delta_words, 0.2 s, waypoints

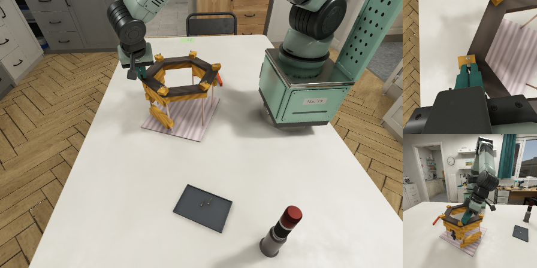R -210 368 652, -12 87 47, 97 1 24, 6. Camera 584, -1 72 70, 100 1 0

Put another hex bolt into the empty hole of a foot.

R close 6
